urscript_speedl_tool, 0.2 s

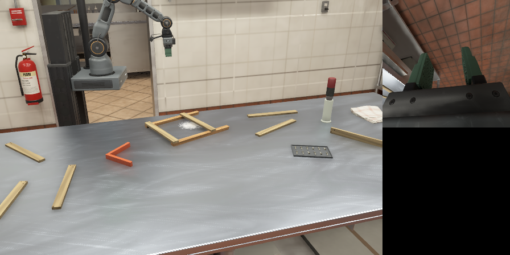R -153 401 2106, 1 100 0, -12 0 99, 48. Base. Camera 638, -1 40 92, 100 2 0

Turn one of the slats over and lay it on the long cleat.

speedl(in_tool([0.000, 0.002, -0.001, 0.00, 0.00, 0.00]), a=5)
rq_move(125)
set_base([-0.285, 0.001, -0.02])
